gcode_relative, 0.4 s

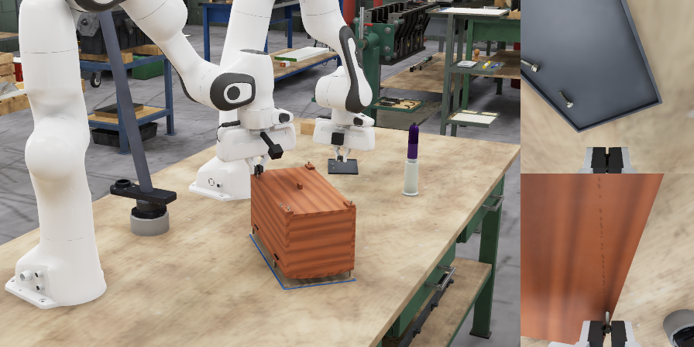R 290 56 196, 1 2 -100, -54 -84 -2, 6. L 263 653 54, -1 -16 -99, 100 -7 0, 2. Camera 1131 -1455 757, -46 83 -32, 88 48 -1

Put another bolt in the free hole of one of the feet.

T1 G91 G1 X0.1 Y0.0 Z-2.6 A0.0 B0.0 C0.0 S0.2
T2 G91 G1 X40.7 Y-59.9 Z50.3 A-13.2 B0.8 C0.1 S0.0
